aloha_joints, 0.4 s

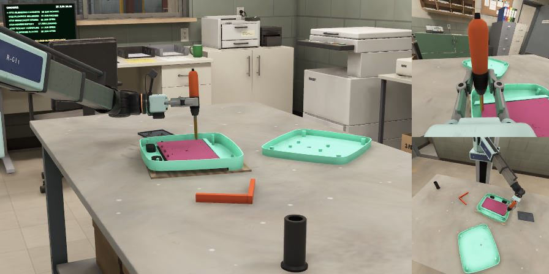R joints -47 70 161 161 -100 -69 -75, 766 449 148, 93 -36 2, -36 -93 11, 29. Torso joints 675. Base. Camera 56 -1239 473, 40 89 -23, 91 -41 -1
[-0.815, 1.226, 0.161, 0.161, -1.747, -1.210, -1.303, 0.31, 0.675, 0.000, 0.000, 0.000]

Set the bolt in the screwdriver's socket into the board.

[-0.810, 1.225, 0.158, 0.158, -1.728, -1.198, -1.259, 0.00, 0.675, 0.000, 0.000, 0.000]
